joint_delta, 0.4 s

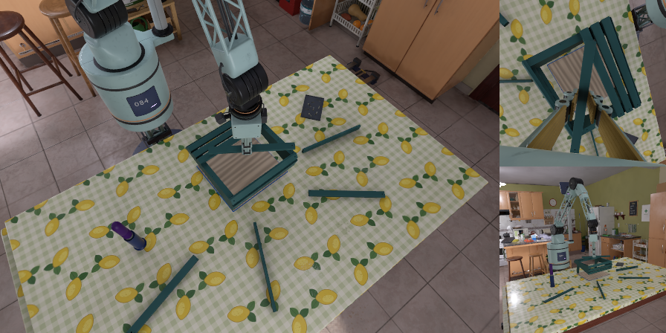R joints -15 37 121 13 28 -55, 621 193 241, -11 8 -99, -84 52 13, 25. Torso joints 232. Base. Camera 1074 -116 1050, -40 29 -87, 58 82 0

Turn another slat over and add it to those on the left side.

R490508511437528276475 B500500500
